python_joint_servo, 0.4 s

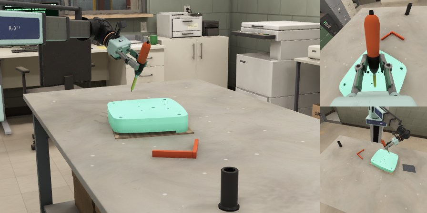R joints -41 86 117 117 -59 -99 -70, 663 279 236, 41 -76 -51, -91 -39 -15, 30. Torso joints 675. Base. Camera 43 -1250 473, 40 88 -23, 91 -42 -1
arm.servo_j([-0.722, 1.493, 0.117, 0.117, -1.031, -1.721, -1.216])
arm.gripper.move(0.030)
torso.move(0.675)
base.move(0.000, 0.000, 0.000)

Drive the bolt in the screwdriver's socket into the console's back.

arm.servo_j([-0.604, 1.368, 0.113, 0.113, -1.475, -1.519, -1.327])
arm.gripper.move(0.020)
